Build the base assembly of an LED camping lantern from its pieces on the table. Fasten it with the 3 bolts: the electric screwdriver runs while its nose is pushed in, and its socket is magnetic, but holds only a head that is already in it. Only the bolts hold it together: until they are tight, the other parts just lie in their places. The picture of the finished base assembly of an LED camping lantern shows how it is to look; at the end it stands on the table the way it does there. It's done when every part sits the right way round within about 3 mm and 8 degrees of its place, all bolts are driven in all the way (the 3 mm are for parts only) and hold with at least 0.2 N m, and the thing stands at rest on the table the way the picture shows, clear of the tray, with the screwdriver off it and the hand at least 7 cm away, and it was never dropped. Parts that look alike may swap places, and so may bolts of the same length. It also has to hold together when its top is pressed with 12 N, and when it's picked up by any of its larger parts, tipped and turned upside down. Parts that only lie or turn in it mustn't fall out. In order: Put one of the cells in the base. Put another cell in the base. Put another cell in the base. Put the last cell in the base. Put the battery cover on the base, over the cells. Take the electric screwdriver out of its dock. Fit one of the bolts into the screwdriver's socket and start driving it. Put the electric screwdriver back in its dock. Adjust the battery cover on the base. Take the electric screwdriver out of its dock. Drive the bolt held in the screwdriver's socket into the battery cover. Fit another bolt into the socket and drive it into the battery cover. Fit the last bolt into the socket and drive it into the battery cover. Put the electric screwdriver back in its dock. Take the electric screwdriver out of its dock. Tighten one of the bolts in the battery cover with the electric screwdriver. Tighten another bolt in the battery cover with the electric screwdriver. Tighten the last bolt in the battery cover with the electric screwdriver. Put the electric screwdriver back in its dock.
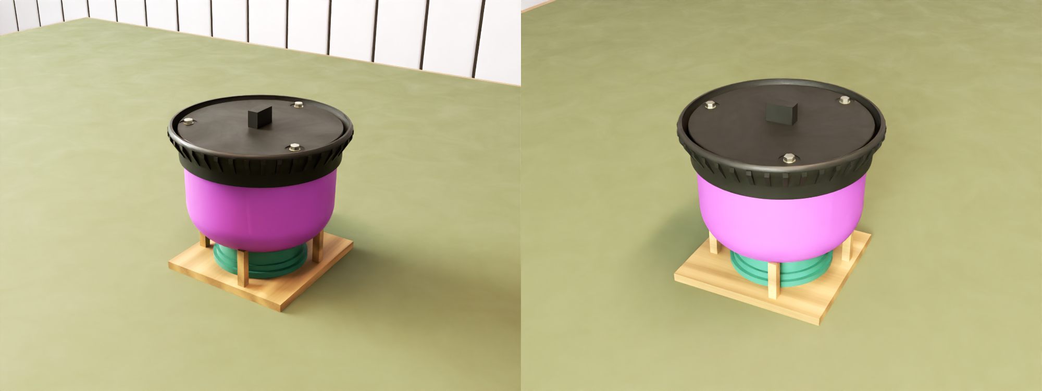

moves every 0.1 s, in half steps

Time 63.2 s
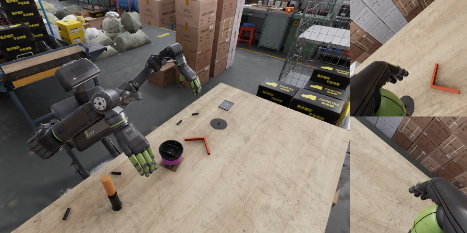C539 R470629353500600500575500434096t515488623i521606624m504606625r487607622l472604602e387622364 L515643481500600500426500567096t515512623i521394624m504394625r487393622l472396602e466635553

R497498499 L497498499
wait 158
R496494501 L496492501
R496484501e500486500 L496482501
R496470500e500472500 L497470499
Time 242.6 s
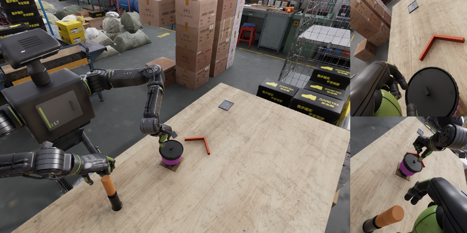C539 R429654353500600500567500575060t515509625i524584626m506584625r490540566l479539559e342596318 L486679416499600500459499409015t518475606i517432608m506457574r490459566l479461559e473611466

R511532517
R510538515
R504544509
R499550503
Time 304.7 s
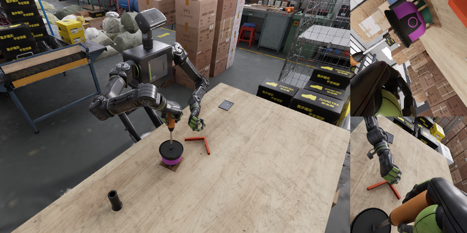C539 R494643417500600503584499554028t514526624i524570625m506568625r490543556l478542551e415631426 L537685445560514422579502561000t518459606i519449607m506456565r490458558l479459553e549684569

hold
L501494502t500497498m500500501
L500486500t500500499i500499500m500500502r500501502l500500502
L500482500t500505500i499493500m500501507r500501504l500501503
L501482502t500506501i499491501m500500505r500502508l500502506
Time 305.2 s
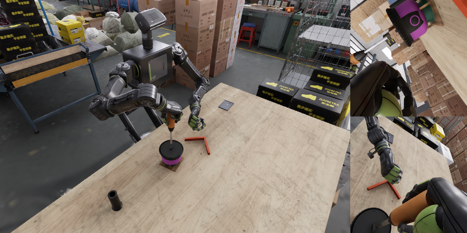C539 R494643417500600503584499554028t514526624i524570625m506568625r490543556l478542551e415631426 L536683445560514421579502561000t518460606i519448607m506456567r490459560l478459554e549683568

L501486502t500505501
Lt500503500m500500502l501501504
L499496503m500500502
Lm500500502l500500501
Rt503521493 Lm500500502
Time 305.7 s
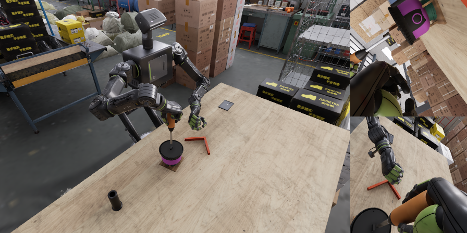C539 R494643417500600503584499554028t514526624i524570625m506568625r490543556l478542551e415631425 L537681445560514422579502561002t518466606i518440608m506456572r490460566l479461560e550682568

Lm500500502
hold
Rt502521494
hold
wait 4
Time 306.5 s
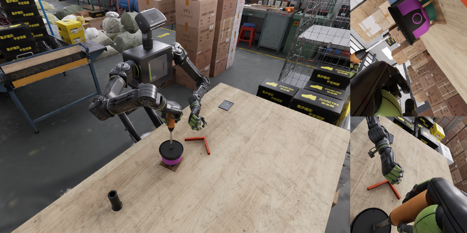C539 R494643417500600503584499554028t515526624i524570625m506568625r490543556l478542551e415631425 L537681445560514422579502561003t518466606i518440608m506456574r490460566l478461560e550682568

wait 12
Rt501521494
hold
B500497500
B499487499
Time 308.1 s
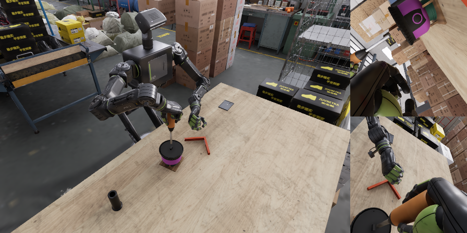C539 R493643416500600502584499554028t514526624i524570625m506568625r490543556l478542551e415631425 L536681444560514421579502561003t518466606i518440608m506456574r490460566l478461560e550682568

B499473498
B498462498
B498457498
R492498496 B498459497
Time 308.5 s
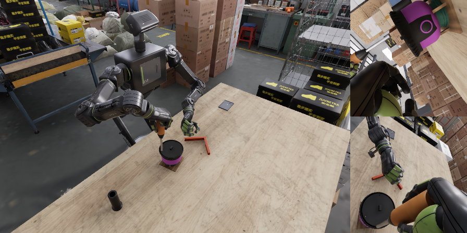C539 R480644403500600503584499554028t514526624i524570625m506568625r490543556l478542551e404631415 L523681431560514421580502560003t518466606i518440608m506456574r490460566l478461560e540682556

B498467498
B499481499
hold
hold
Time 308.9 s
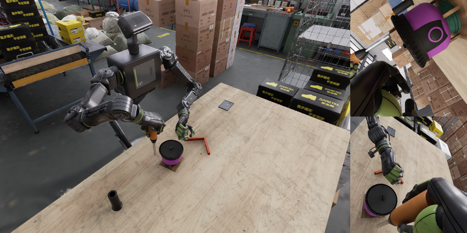C539 R475643399500600503584499554028t514526624i524570625m506568625r490543556l478542551e397630408 L519681427560514421580502561003t518466606i518440608m506456574r490460566l478461560e534682550

hold
hold
Rt502521494
hold
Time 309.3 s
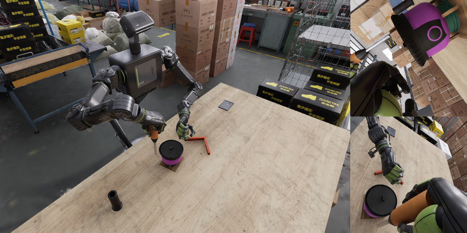C539 R475644399500600503585499553028t514526624i524570625m506568625r490543556l478542551e397631409 L519681427560514421580502560003t518466606i518440608m506456574r490460566l478461560e534682550

hold
hold
hold
hold
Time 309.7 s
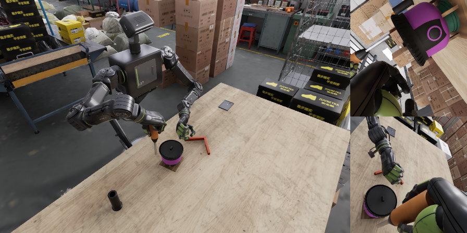C539 R475643399500600503584499553028t514526624i524570625m506568625r490543556l478542551e397631409 L519681427560514421580502560003t518466606i518440608m506456574r490460566l478461560e534682550

hold
hold
L501490502503500503500
L503474501512496510500
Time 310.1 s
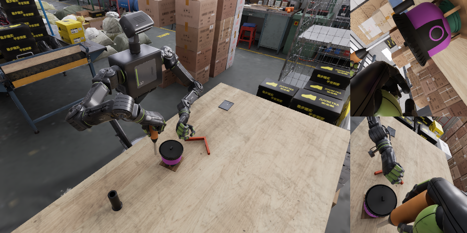C539 R475643399500600503584499553028t514526624i524570625m506568625r490543556l478542551e397631409 L519680427560517422579502561003t518466606i518440608m506456574r490460566l478461560e534682549

L505460502522494518500
L505452502527494522500
L506450504530494523500
L503450503529494526500
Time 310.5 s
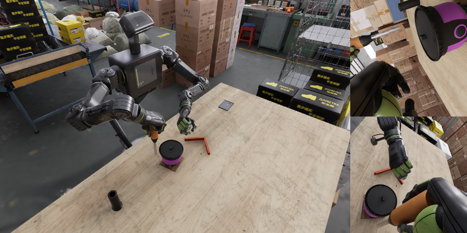C539 R475644399500600503584499554028t514526624i524570625m506568625r490543556l478542551e397631409 L520672427558542430576502565003t518466606i518440608m506456574r490460566l478461560e542668542

L501450504529494526500
L503452501529494526500
L503452501527494526500
L503454501527494526500
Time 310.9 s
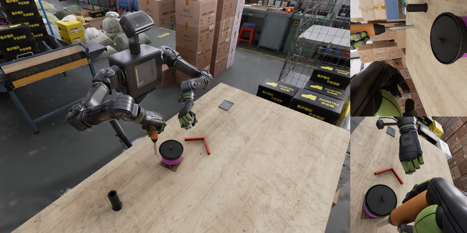C539 R475643399500600503584499554028t514526624i524570625m506568625r490543556l478542551e397631409 L520663427551565444573502569003t518466606i518440608m506456574r490460566l478461560e546655534

L505452502527494526500
L507450502527494526500
L506452500527494526500
L504452500525494527500
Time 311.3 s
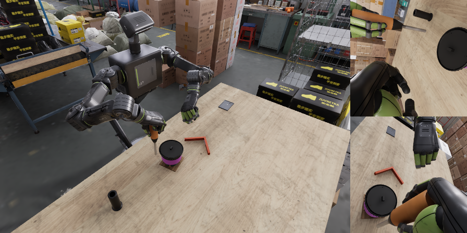C539 R475643399500600503584499554028t514526624i524570625m506568625r490543556l478542551e397631409 L521653427538584462569501572003t518466606i518440608m506456574r490460566l478461560e545643527

L505452502524494525500
L508452505524494525500
L511454507525494527500
L515458505524494529500
